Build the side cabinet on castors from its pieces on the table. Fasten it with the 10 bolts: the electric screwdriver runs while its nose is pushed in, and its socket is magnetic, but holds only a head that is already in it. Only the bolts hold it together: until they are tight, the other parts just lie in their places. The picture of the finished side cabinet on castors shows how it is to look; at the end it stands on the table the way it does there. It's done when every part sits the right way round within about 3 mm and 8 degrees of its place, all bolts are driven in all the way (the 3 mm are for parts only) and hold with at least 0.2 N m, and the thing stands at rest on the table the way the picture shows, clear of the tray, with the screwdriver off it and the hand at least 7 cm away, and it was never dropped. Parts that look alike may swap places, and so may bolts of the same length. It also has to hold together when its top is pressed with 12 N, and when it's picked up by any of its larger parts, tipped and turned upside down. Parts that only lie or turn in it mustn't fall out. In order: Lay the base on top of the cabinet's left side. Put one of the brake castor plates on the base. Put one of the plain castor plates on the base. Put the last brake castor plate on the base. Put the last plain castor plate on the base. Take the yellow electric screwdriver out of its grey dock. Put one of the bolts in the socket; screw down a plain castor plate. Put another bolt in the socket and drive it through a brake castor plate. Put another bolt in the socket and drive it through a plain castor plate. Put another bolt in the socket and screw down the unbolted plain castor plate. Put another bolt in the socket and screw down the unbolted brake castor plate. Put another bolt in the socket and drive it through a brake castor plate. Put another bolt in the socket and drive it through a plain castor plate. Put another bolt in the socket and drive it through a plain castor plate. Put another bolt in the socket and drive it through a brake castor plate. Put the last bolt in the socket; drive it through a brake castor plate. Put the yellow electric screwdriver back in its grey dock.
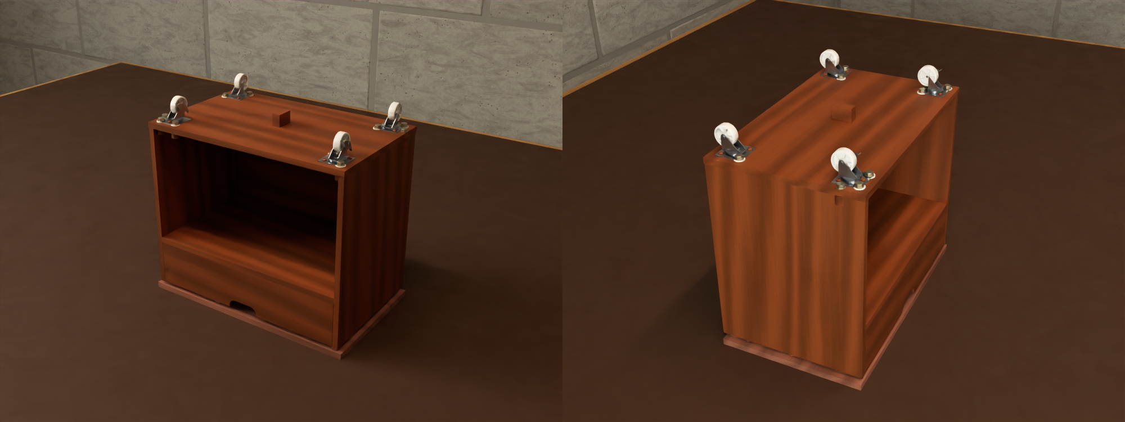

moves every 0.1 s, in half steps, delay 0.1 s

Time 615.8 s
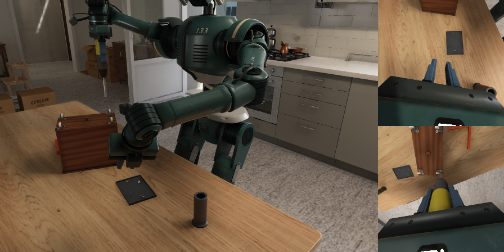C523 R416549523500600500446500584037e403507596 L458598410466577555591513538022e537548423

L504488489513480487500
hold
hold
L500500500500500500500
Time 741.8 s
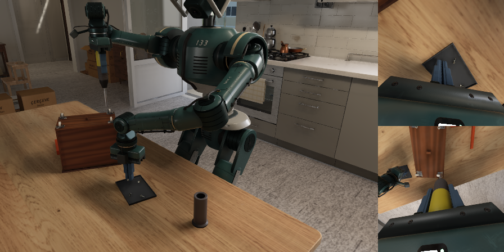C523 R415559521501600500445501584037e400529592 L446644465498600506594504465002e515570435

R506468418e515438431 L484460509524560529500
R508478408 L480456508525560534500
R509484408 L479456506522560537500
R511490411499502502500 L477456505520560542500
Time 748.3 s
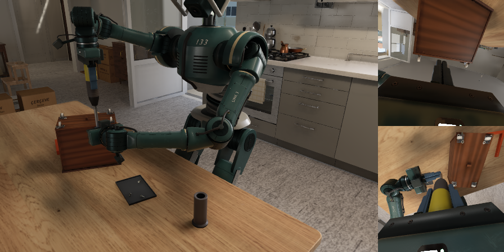C523 R419564479500600500446500584037e408520552 L418603479447520583416501446001e521590445

hold
L502500501502500501500
R500490500 L506502496
R500474500 L512500483501500498500
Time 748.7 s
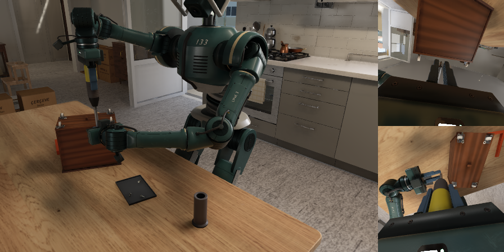C523 R419565479500600500446500584037e407520552 L418602479447519583416501446012e521590445

R491458501 L518500472501496485500
R472446503 L525504468499492464500
R445448507 L534514473499486447500
R421462509 L540528480499480434500
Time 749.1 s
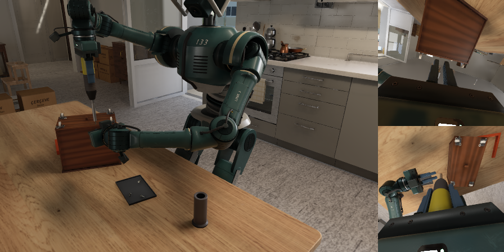C523 R416557479500600500446500584037e408517552 L422602474448526581418512443012e525588441

R408476511 L545538485498474430500
R404484510 L546542490496468429500
R408498509499500502500 L544546494496464431500
R416516506 L543546497495460433500
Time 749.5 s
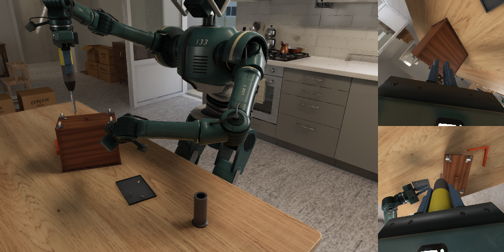C523 R397552481501600500446500584037e409516552 L431610471454554570446546429012e532580432

R432528503 L542546501492456436500
R463530503 L542544501491452440500
R489526501 L542544501490448442497
R498520499 L540544499487446445506
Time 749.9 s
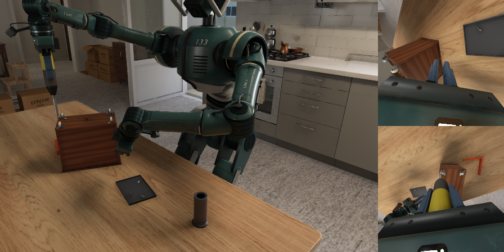C523 R382557482500600500446500584037e408519550 L441620470465578553498556417012e534572428

R500512500 L539544498483444450500
R500504500 L537544497482440454500
L537544496478438457500
L535546495475436460500
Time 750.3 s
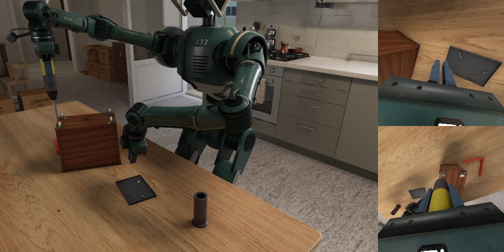C523 R382560482500600500446500584037e408521551 L449630470480593530552536422008e530568427

L530546497475438468500
L524544497475442475500
L518538497479454480500
L507528498487472489500
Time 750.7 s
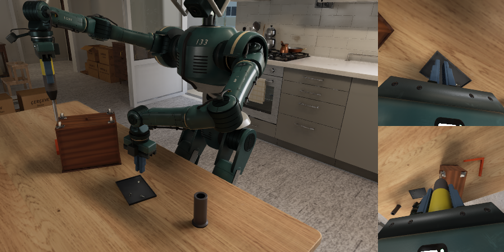C523 R382560482500600500446500584037e408521551 L456640469497600506587506451008e523570431

L501518498493488496500
hold
hold
hold
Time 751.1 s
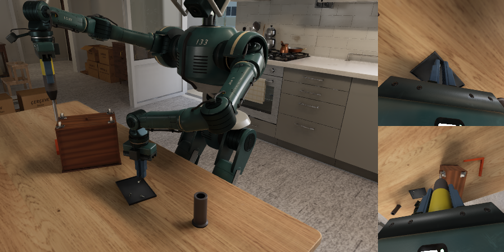C523 R382560482500600500446500584037e408521551 L457644468501600499593498463008e520571433

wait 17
R498500499
R494504500
R494506500
R496508499
R500506500
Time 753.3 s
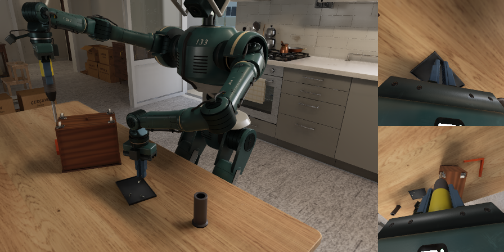C523 R381562482500600500446500584037e408522550 L457644468501600499593498463008e520571433

R502506501
R502502501
R502500501
hold
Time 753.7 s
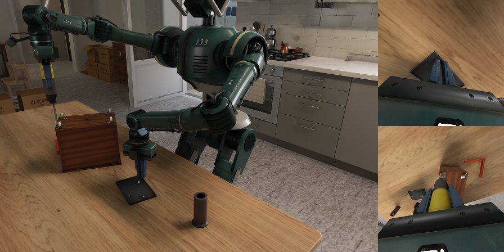C523 R381564482500600500446500584037e407523551 L457644468501600499593498463008e520571433

hold
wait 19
R501498503
R499500502
R499502502
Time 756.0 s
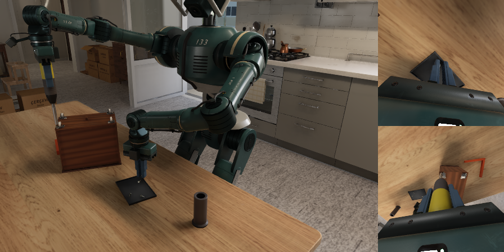C523 R381564482500600500446500584037e407523551 L457644468501600499593498463008e520571433

R499504502
R500504500
R500504500
R500504500
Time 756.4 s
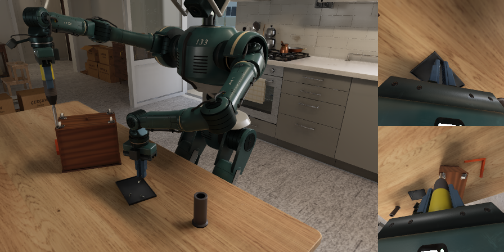C523 R381565482500600500446500584037e407523551 L457644468501600499593498463008e520571433

R500506500
R500506500
R500498500
hold
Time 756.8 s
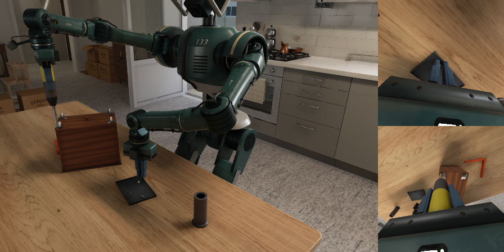C523 R381566482500600500446500584037e407524551 L457644469501600499593498463008e520571433

hold
hold
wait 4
R501498498
hold
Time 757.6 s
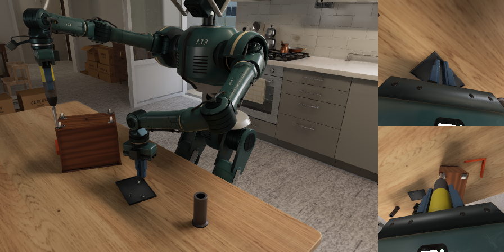C523 R381566482500600500446500584037e407524551 L457644468501600499593498463008e520571433

hold
R501498503
R499498504
R497498501
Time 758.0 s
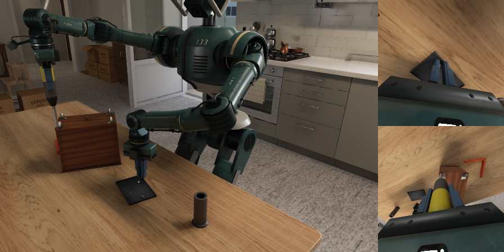C523 R381566482500600500446500584037e407524551 L457644468501600499593498463008e520571433

hold
R501498498
hold
hold
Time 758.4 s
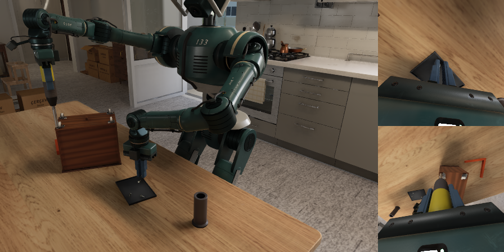C523 R381566482500600500446500584037e407524551 L457644468501600499593498463008e520571433

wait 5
R500504500
R500506500
R500508500
R498510499500502500500
hold
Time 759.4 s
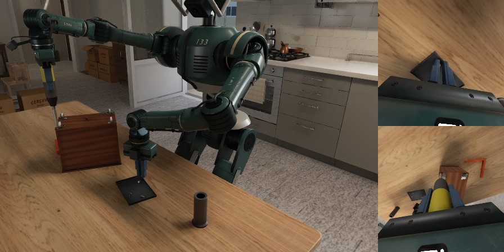C523 R381566482500600500446500584037e407524551 L457644469501600499593498463008e520571433

hold
R500506500
hold
R498508499
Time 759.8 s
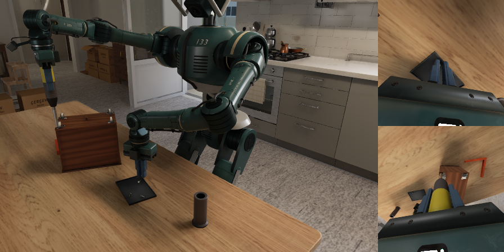C523 R381567482500600500447500585037e407524551 L457644469501600499593498463008e520571433

hold
hold
R498508499499502502500
hold
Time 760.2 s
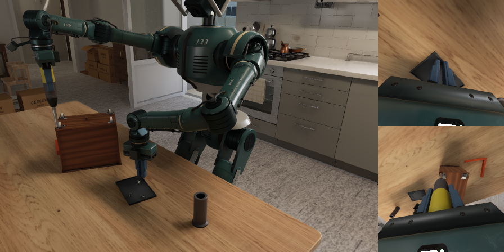C523 R381567482500600500447500585037e407524551 L457644469501600499593498463008e520571433

hold
hold
R498508499
hold
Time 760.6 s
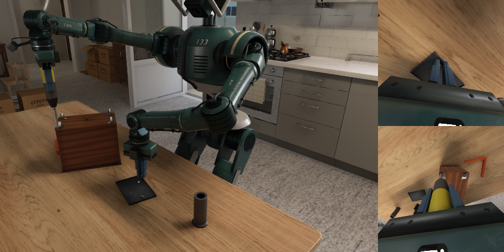C523 R381567482500600500448500585037e407524551 L457644469501600499593498463008e520571433

hold
R498508499500502500500
hold
hold
